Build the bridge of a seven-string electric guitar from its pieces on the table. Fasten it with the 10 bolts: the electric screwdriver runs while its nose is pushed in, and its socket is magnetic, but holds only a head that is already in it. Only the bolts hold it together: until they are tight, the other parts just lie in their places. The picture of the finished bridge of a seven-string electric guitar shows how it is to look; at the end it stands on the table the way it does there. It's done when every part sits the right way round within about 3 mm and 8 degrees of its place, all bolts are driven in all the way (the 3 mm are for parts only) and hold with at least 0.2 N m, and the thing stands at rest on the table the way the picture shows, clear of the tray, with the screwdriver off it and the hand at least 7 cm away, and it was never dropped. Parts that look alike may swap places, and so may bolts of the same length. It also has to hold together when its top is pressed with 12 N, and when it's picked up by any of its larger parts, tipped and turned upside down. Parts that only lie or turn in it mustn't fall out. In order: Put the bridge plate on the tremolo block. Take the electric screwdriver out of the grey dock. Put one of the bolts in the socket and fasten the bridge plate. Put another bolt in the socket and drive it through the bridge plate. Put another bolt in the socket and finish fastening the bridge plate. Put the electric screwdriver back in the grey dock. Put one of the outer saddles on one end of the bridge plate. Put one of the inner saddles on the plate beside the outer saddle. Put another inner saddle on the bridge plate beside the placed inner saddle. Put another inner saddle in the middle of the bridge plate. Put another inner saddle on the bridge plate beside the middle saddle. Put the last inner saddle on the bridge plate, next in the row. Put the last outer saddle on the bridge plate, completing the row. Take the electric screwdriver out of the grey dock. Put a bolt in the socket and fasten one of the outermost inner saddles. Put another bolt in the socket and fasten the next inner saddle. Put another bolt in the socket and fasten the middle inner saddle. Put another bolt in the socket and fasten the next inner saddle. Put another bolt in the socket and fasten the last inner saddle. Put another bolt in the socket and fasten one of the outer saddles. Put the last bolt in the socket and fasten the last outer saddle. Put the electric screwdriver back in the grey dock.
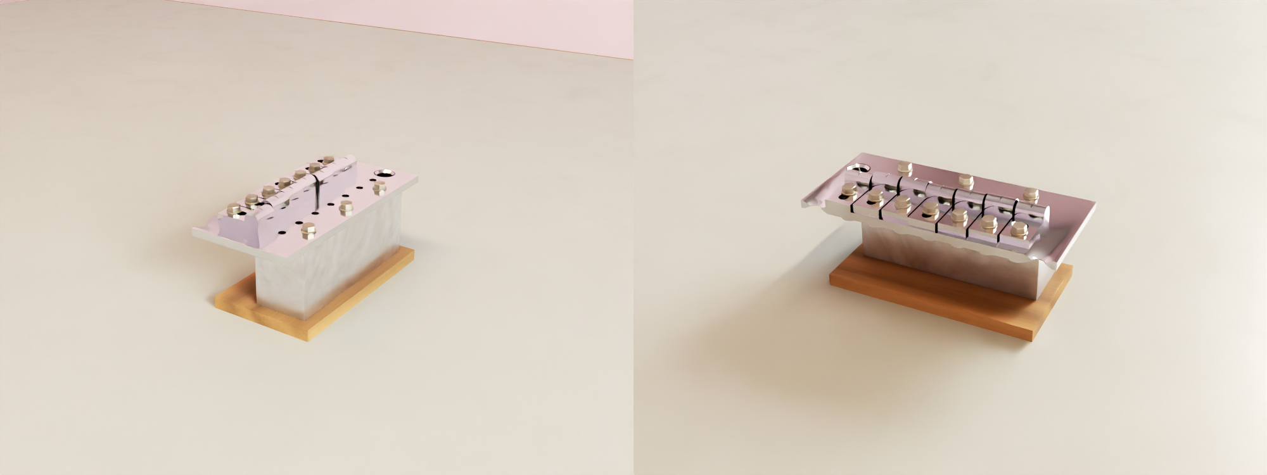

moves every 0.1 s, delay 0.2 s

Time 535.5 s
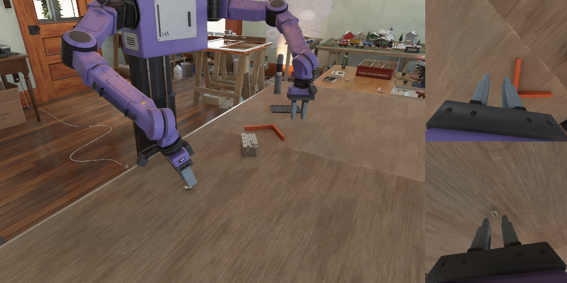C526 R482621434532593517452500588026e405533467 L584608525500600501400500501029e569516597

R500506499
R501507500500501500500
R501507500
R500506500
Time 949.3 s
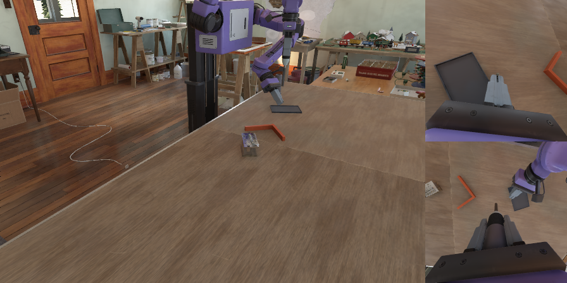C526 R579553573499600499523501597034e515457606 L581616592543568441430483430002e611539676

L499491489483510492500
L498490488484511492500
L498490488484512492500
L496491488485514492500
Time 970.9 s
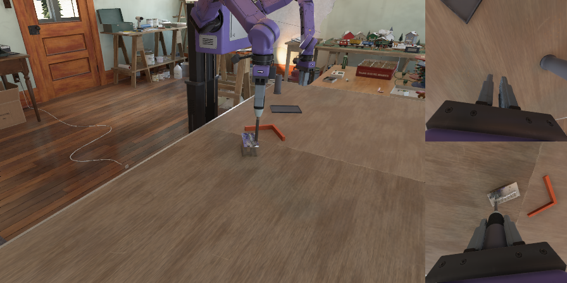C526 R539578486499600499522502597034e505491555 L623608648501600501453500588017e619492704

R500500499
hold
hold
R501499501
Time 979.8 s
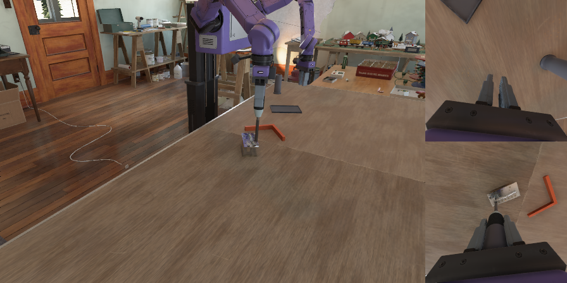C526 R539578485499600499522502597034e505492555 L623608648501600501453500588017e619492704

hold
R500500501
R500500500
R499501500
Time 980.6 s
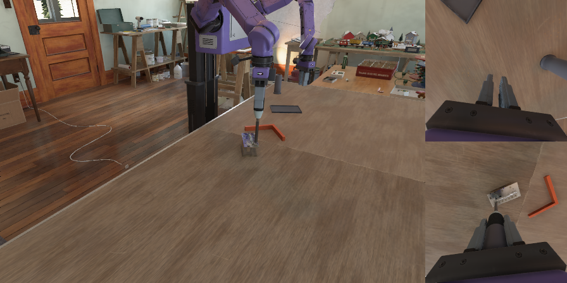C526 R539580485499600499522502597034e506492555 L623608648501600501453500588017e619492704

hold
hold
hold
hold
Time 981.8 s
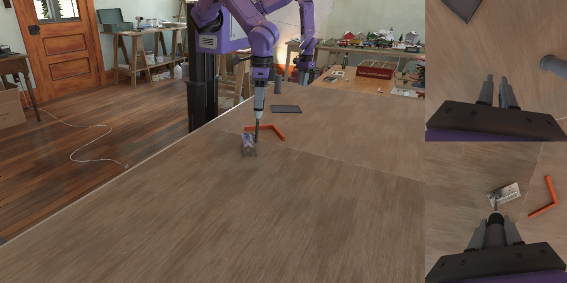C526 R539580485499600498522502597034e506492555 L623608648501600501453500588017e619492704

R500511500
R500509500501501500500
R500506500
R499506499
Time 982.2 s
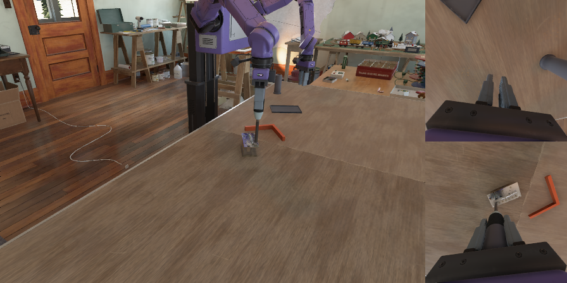C526 R539581486499600498522502597034e506493554 L623608649501600500453500588017e619492704

hold
R499506500
hold
hold
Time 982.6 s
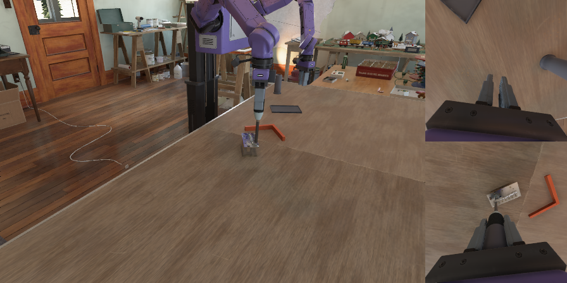C526 R539581486499600498523502597034e506493554 L623608649501600500453500588017e619492704

hold
hold
hold
hold
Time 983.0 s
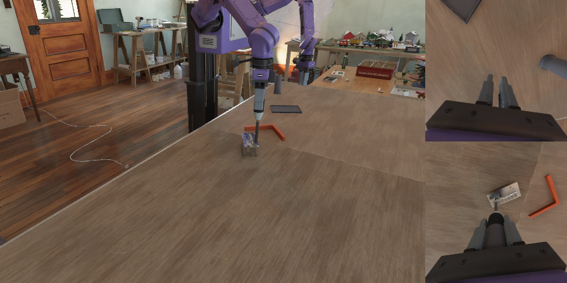C526 R539581486499600498523502597034e506493554 L623608649501600500453500588017e619492704

hold
hold
hold
hold
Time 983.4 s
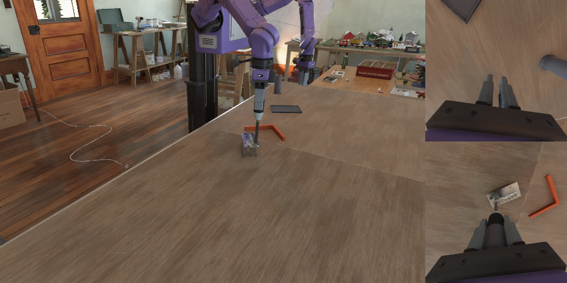C526 R539581486499600498523502597034e506493554 L623608649501600500453500588017e619492704

hold
R499506500
hold
hold
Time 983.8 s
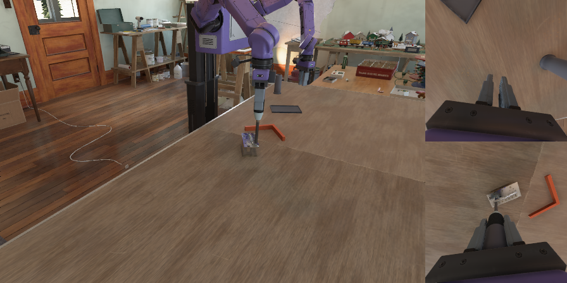C526 R539581486499600498523502597034e506493554 L623608649501600500453500588017e619492704

hold
R499506500
hold
hold
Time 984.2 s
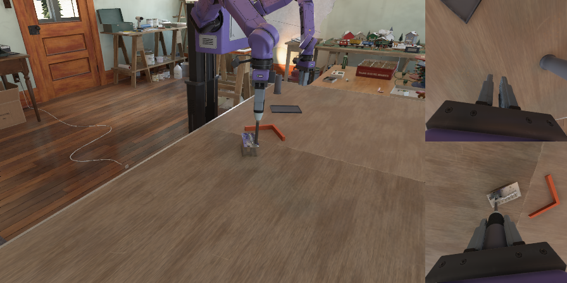C526 R539581486499600498523502597034e506493554 L623608649501600500453500588017e619492704

hold
hold
R499506500
hold
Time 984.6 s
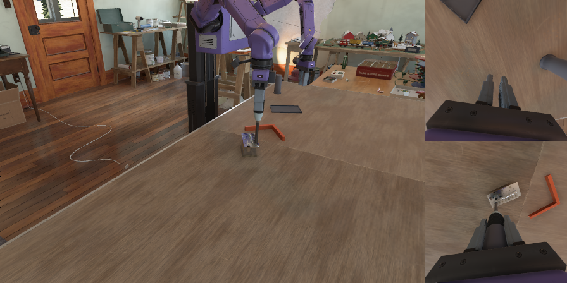C526 R539581486499600498523502597034e506494554 L623608649501600500453500588017e619492704

hold
R499506500
hold
hold
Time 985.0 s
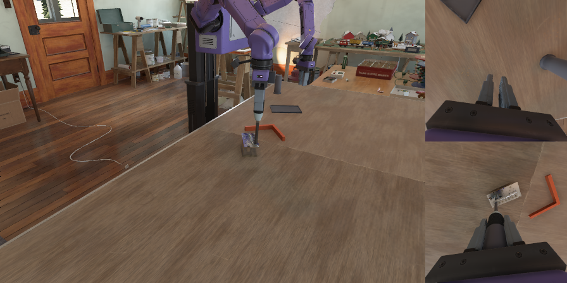C526 R539582486499600498523502597034e506494554 L623608649501600500453500588017e619492704

R499506500
hold
R499506500
hold
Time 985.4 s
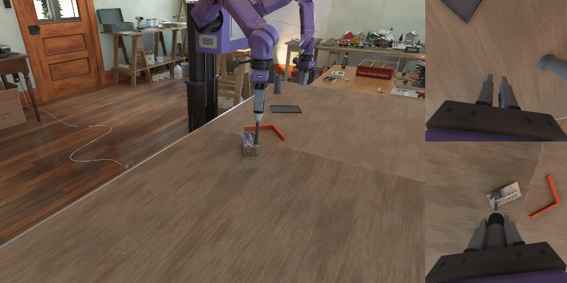C526 R539582486499600498523502597034e506494554 L623608649501600500453500588017e619492704

R499507500
hold
R500506500
hold
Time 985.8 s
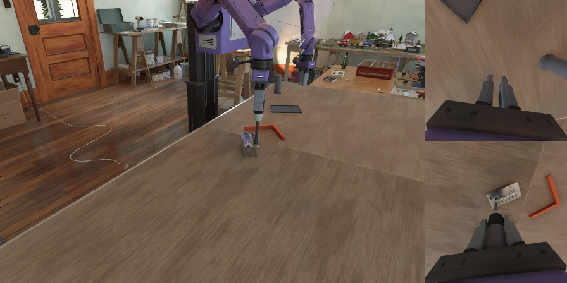C526 R539582486499600498522502597034e506494554 L623608649501600500453500588017e619492704

R500507500
hold
R499507500
hold
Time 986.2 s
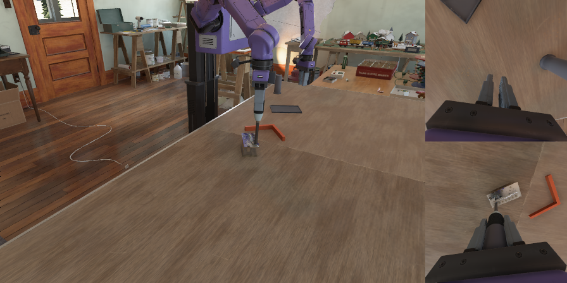C526 R539582486499600498523502597034e506494554 L623608649501600500453500588017e619492704

hold
hold
hold
hold
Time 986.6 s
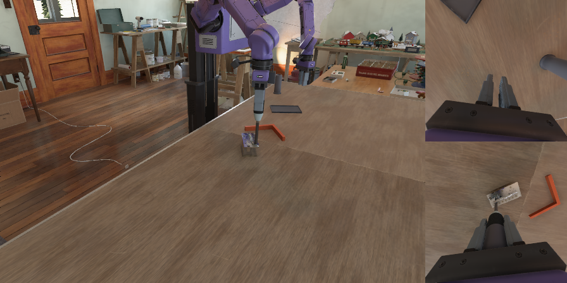C526 R539582486499600498523502597034e506494554 L623608649501600500453500588017e619492704

hold
hold
hold
hold
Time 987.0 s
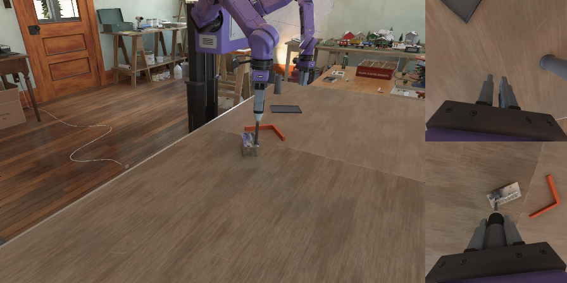C526 R539582486499600498523502597034e506494554 L623608649501600500453500588017e619492704

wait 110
R499505500 L501500500
R499495500 L506500507
R499483500 L512500517
R499473500 L520501530
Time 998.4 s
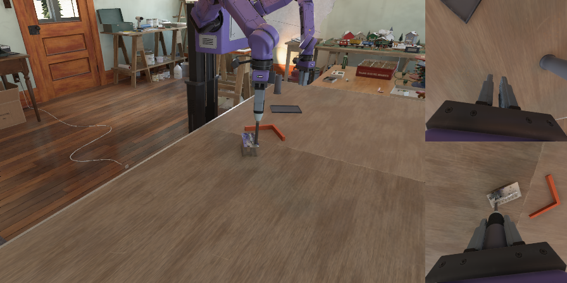C526 R539582486499600498523502597034e506493554 L623608649501600500453500588017e619492704

R502464502500500500500 L525501540e507501537
R513466510498503494500 L529501546
R525473518497506488500 L531501547
R534482522497509484500 L531500547e502505543
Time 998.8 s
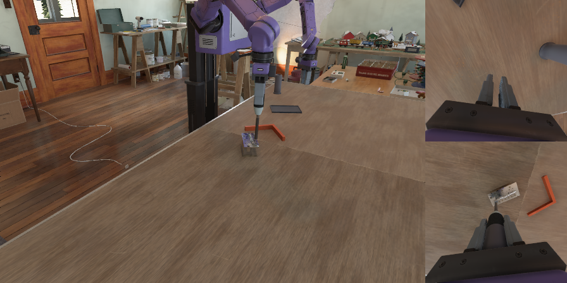C526 R539573485500600499523501597034e504488557 L631608660501600500453500588017e621492716

R537486524498510482500 L531499546
R539487524500511481500 L531499547e498508544
R540486525501512481500 L532500546
R540486526502512481500 L528500541
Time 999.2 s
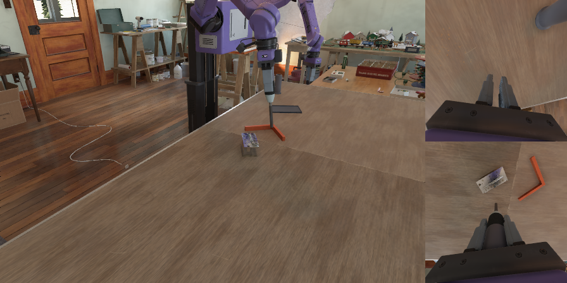C526 R549567492516599495532500595034e501481560 L641608675500600500453500588017e622493728

R540486526503512481500 L523500534e496508526
R539487526504512481500 L516500525
R537488525505512482500 L511500518
R536488526507512483500 L506500510
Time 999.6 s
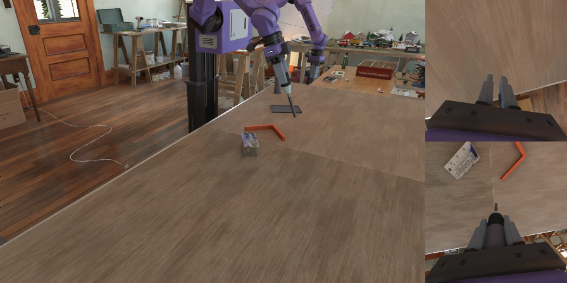C526 R565562503540591492546487588034e495475564 L652608691500600500453500588017e620497743

R536488526508513483500
R537487525509513483500
R536487525510513484500
R535487526511513484500
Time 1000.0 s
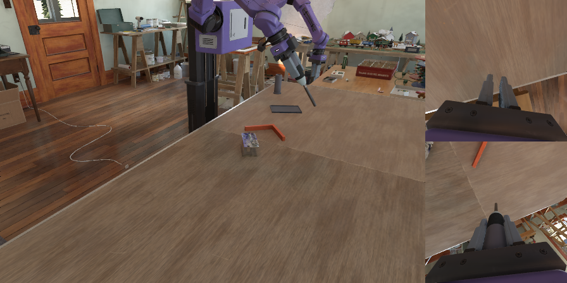C526 R576558511556583492554472579034e493474565 L654608694500600500453500588017e619498745

R534488527511513485500
R533488529512513485500
R531488530513512486500
R528489531514512487500
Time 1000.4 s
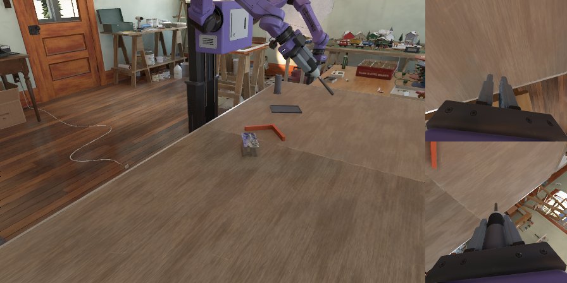C526 R591554521570570491559449563034e491475564 L654608694501600501453500588017e619497745

R525490531514512488500
R524490533514513489500
R523490533515513489500
R520490534516513489500
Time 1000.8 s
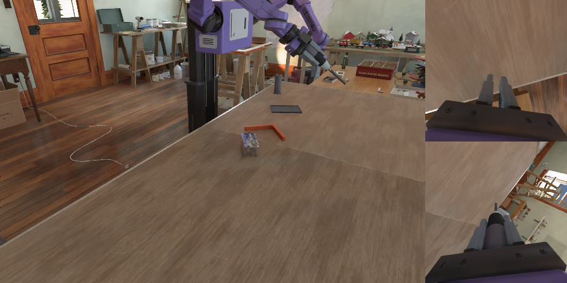C526 R600551532579560490558431543033e490477562 L654608694501600501453500588017e619498745

R517491534516513490500
R514492534516512491500
R513493534516512492500
R511495535517512492500
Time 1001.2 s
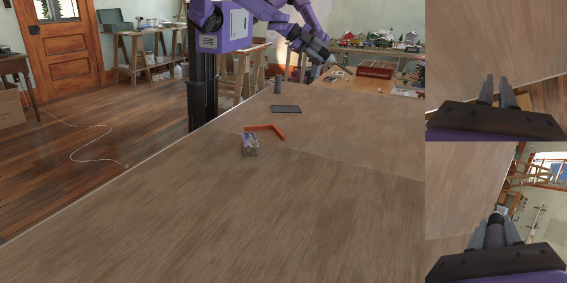C526 R608548545584552487554418518034e489482558 L654608694501600501453500588017e619497745

R510496536517513493500
R508497537517513494500
R507497538517512494500
R505497539517512495500
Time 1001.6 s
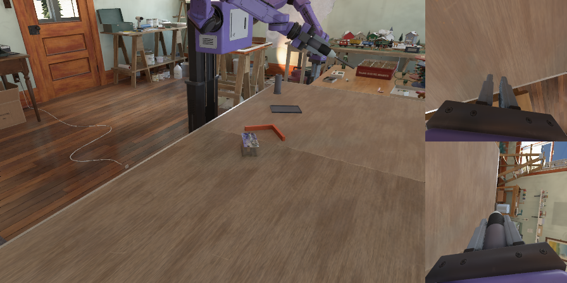C526 R612547557586548484547412492034e491488554 L654608694501600501453500588017e619497745

R504497538517513496500
R504498538517513497500
R503500538518512497500
R502501538518512497500
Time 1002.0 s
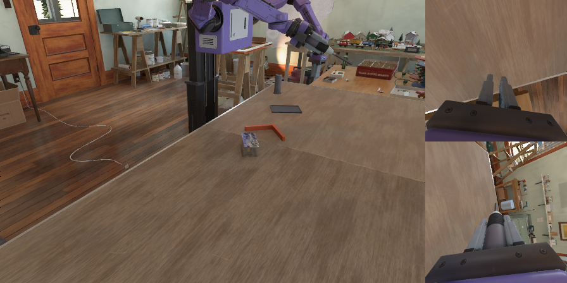C526 R613546569586547480540414468034e495489554 L654608694501600501453500588017e619497745

R500501537518513498500
R498500537517513499500
R496500538517513500500
R495500539517513501500
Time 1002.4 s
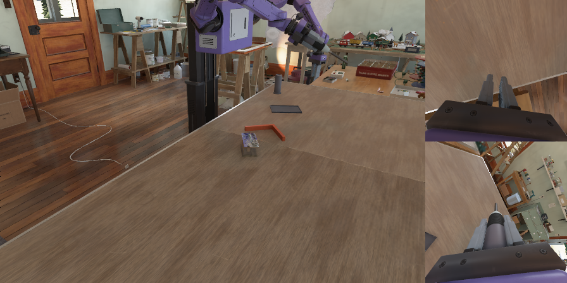C526 R614547585583550477529425441034e506488557 L654608694501600501453500588017e619497745

R494501539517513502500
R493502539517514502500
R492503538517514503500
R491503538517514504500
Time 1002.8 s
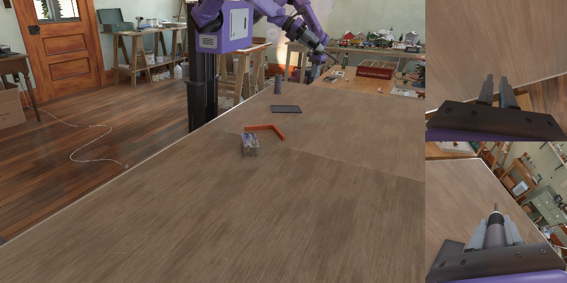C526 R613547597579556475520438424034e512486561 L654608694501600501453500588017e619497745

R491503538517513504500
R491503538516513505500
R491503539516513506500
R491504539516514507500
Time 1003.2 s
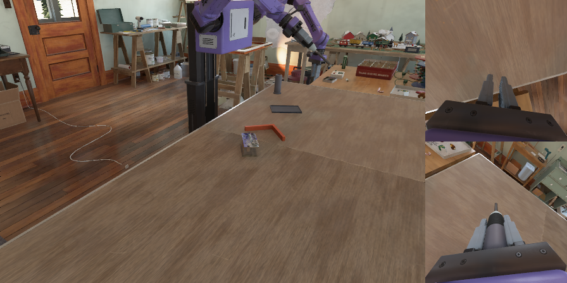C526 R609548613570567475506459409034e523485567 L654608694501600501453500588017e619497745

R491504540515514507500
R490504540515514508500
R490504541514513509500
R490504541514513510500
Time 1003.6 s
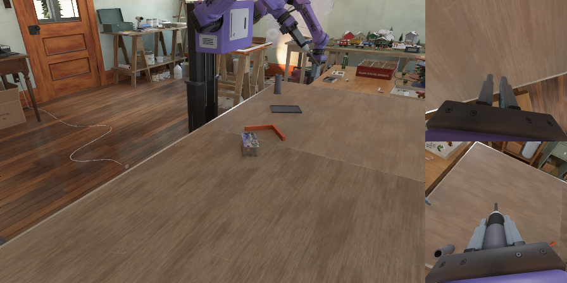C526 R606550627559577477492478403034e532486574 L654608694501600501453500588017e619497745

R489505542514513511500
R489505542513513511500
R489505542512513512500
R489504543512513513500
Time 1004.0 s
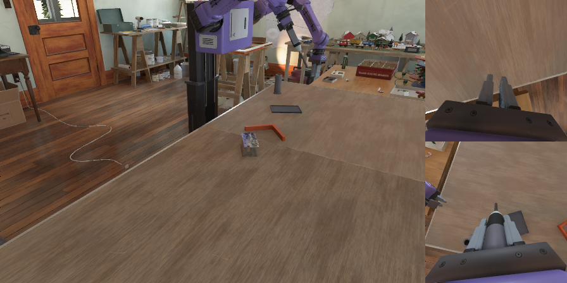C526 R603552642544588483477493403034e540489581 L654608694501600501453500588017e619497745

R488504544511513514500
R488503544510513515500
R489503544510512515500
R489505543509511515500
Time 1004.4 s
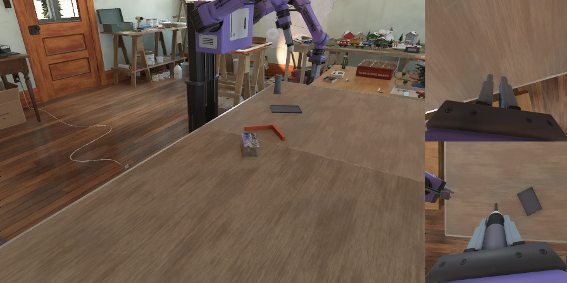C526 R599553656529595489463501407034e547492588 L654608694501600501453500588017e619497745

R489508539508510515500
R492511527505507511500
R495513514503504506500
R498510505502502502500
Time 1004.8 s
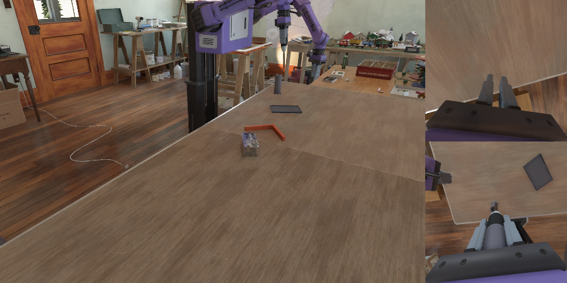C526 R595556673506600498448501415034e554499601 L654608695501600501453500588017e619497745

hold
hold
hold
hold
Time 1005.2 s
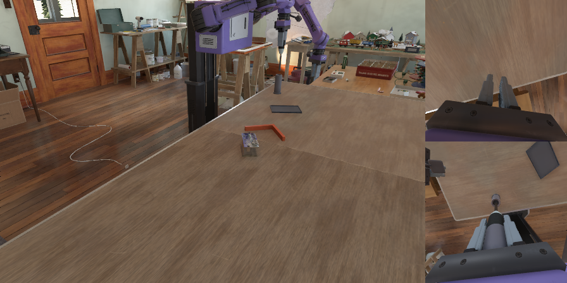C526 R595559675502600500446502416034e555501601 L654608694501600501453500588017e619497745

hold
hold
hold
hold
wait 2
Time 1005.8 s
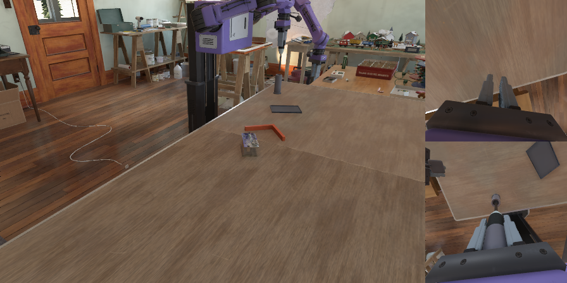C526 R595559675502600500446502416034e555501601 L654608695501600500453500588017e619498745

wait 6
R500501500
R500509500500500501500
R499518500
R499530501
R499537501
R499541501
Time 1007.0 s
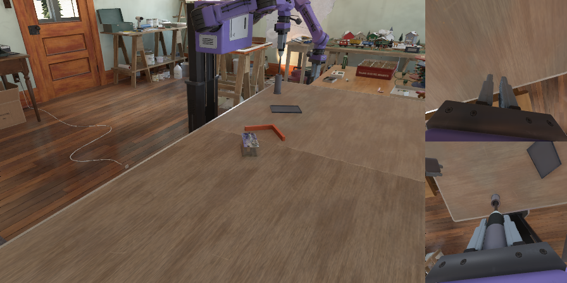C526 R595565675501600500446501416034e556504602 L654608695501600500453500588017e619498745

R499541500
R499542500
R499538500
R499524500
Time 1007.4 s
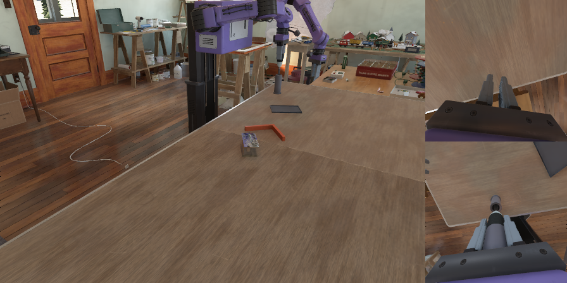C526 R595581675501600500446501416034e558513602 L654608695501600500453500588017e619497745

hold
hold
hold
hold
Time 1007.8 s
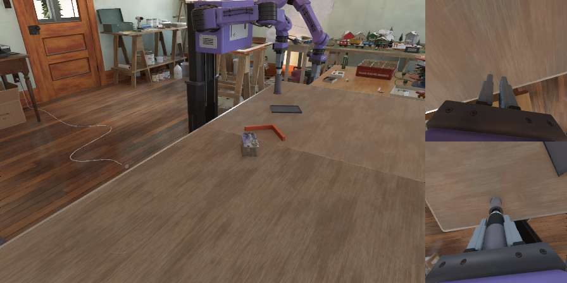C526 R594587675501600500446501416034e559516602 L654608695501600500453500588017e619498745

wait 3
R499500500
R500502500
R500504499
R501505499
R501504499
